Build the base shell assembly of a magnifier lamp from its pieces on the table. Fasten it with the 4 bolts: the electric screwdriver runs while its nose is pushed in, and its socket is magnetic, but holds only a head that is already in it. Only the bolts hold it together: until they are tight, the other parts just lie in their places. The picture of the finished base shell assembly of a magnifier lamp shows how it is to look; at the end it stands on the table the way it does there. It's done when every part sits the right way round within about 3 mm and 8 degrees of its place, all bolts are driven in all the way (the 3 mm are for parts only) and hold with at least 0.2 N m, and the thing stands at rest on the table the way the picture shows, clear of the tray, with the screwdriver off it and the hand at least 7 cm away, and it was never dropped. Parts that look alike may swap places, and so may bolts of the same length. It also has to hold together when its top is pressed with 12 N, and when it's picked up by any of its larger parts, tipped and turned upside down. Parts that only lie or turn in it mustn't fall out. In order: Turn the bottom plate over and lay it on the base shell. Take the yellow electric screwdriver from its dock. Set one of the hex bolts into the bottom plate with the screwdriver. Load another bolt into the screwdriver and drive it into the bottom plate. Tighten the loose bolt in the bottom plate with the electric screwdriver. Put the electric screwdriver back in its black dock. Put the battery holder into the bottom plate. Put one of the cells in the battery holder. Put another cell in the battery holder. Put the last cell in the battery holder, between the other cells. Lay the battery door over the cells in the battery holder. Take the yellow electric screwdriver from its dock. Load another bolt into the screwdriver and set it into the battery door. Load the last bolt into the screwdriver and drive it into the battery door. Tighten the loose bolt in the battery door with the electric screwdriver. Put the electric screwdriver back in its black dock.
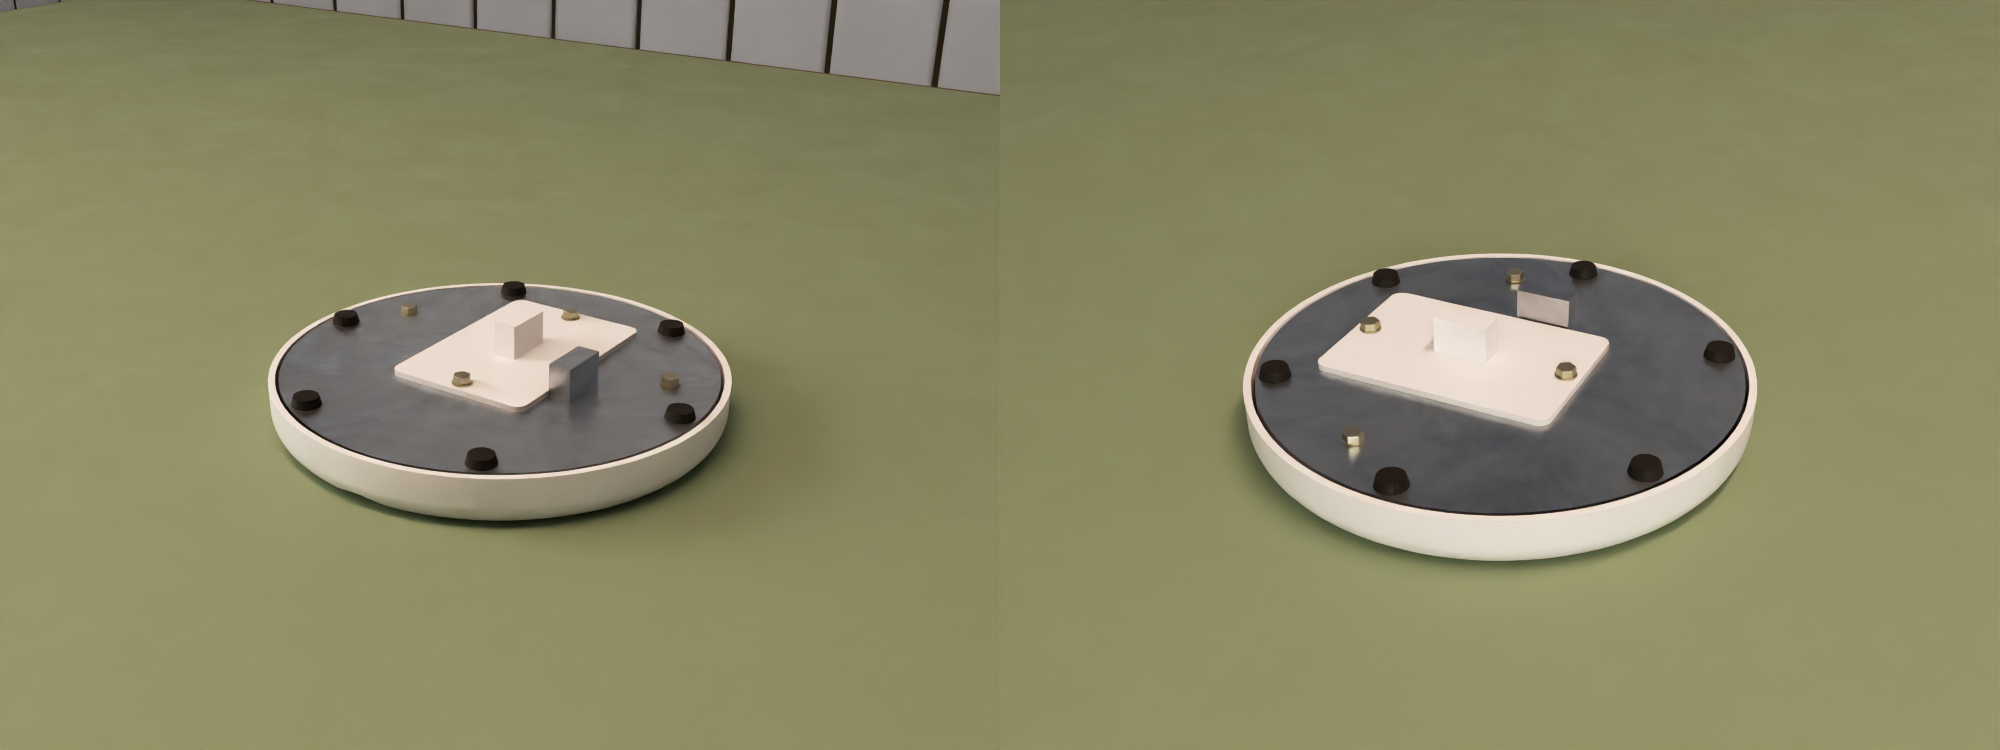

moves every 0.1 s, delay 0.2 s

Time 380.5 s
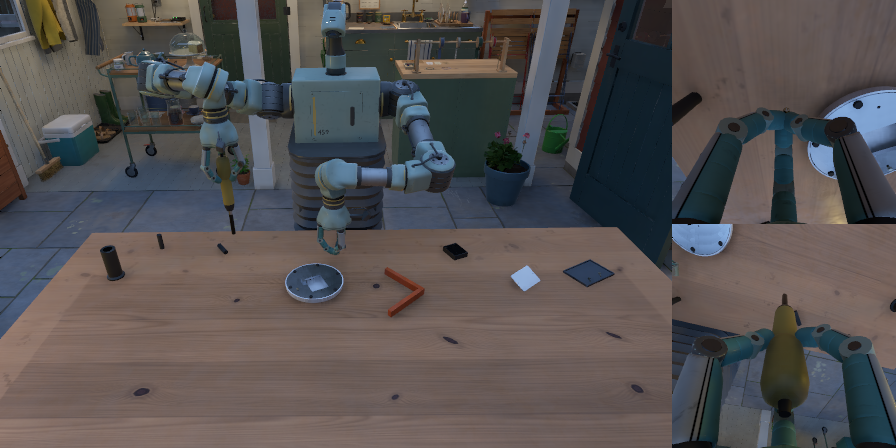C531 R425624520500600502403500526023t500481645i518510645m484509645e376573569 L495686524500600500548500412000t500505643i505499643m495497644e564629535

Rt502528483i468477473m527485481
Rt502527484
Rt502528483
Rt502528483
Rt502528483
Rt502528483
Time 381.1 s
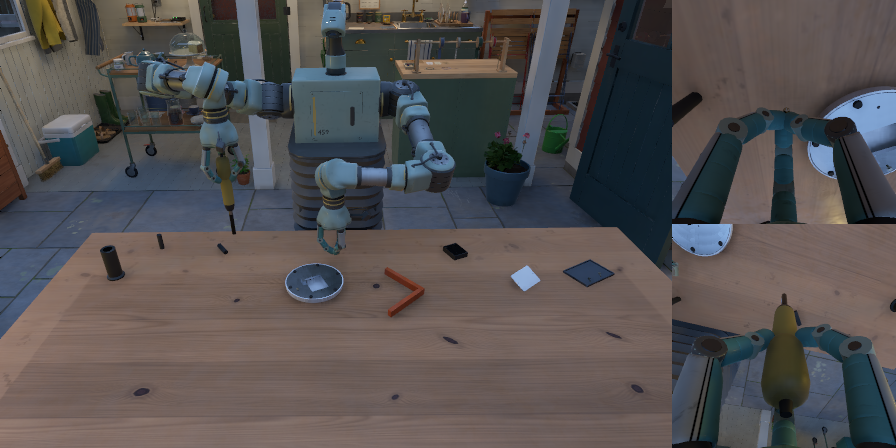C531 R425624520500600502403500526023t500481645i518510645m484509645e376573569 L495686524501600500547500412000t500505643i505499643m495497644e564629535

Rt502528483
Rt502528483
Rt502528483
Rt502528483
Rt502528483m527484481
Rt502528483
Rt502528483
Rt502528483
Rt502528483
Rt502528483
Rt502528483
Rt502528483
Rt502528483
Rt502528483
Rt502528483
Rt502528483i467477472
Rt503528483
Rt502528484i467477473
Rt502528484
Rt502528483
Rt502528483i467476472
Rt502528482
Rt502528483
Rt502528482i467477472
Rt502528483
